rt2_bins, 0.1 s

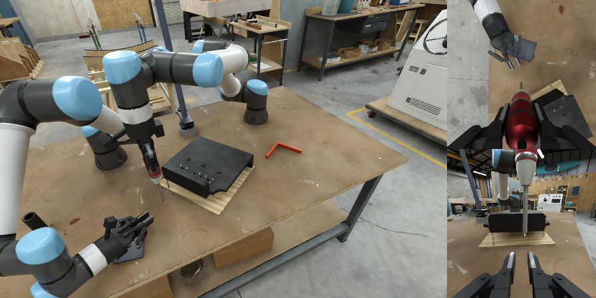R 574 -309 102, -49 86 -15, 87 50 0, 20. L 541 -232 301, -1 -3 -100, -100 -8 1, 37. Camera 1076 -218 724, -72 29 -63, 41 91 -5

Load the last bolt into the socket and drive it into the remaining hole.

0 128 122 132 116 122 128 195 127 141 140 128 128 137 174
